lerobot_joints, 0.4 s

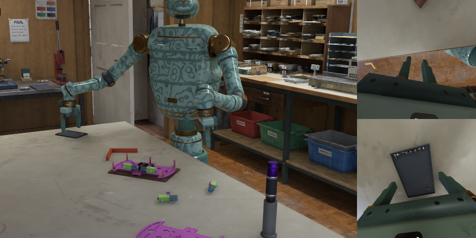R joints 8 48 -2 86 82 -107 -61, 378 -504 39, -1 0 -100, -100 -5 1, 110. L joints 32 28 -11 88 89 -147 16, 472 367 109, -6 6 -100, -79 -62 1, 28. Torso joints 364. Base. Camera 2063 1158 626, -84 -49 -23, -51 86 1
{"right_j1.pos": 7.9, "right_j2.pos": 48.0, "right_j3.pos": -1.9, "right_j4.pos": 85.9, "right_j5.pos": 82.2, "right_j6.pos": -107.1, "right_j7.pos": -60.8, "right_grip.pos": 100, "left_j1.pos": 31.9, "left_j2.pos": 28.5, "left_j3.pos": -11.4, "left_j4.pos": 87.8, "left_j5.pos": 88.7, "left_j6.pos": -147.4, "left_j7.pos": 15.8, "left_grip.pos": 26, "t1.pos": 364.3, "forward.pos": 0.0, "left.pos": 0.0, "turn_left.pos": 0.0}

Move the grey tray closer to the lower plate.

{"right_j1.pos": 8.5, "right_j2.pos": 45.9, "right_j3.pos": -3.0, "right_j4.pos": 82.3, "right_j5.pos": 78.3, "right_j6.pos": -103.2, "right_j7.pos": -64.3, "right_grip.pos": 100, "left_j1.pos": 31.9, "left_j2.pos": 28.5, "left_j3.pos": -11.4, "left_j4.pos": 87.8, "left_j5.pos": 88.6, "left_j6.pos": -147.4, "left_j7.pos": 15.7, "left_grip.pos": 26, "t1.pos": 364.3, "forward.pos": 0.0, "left.pos": 0.0, "turn_left.pos": 0.0}
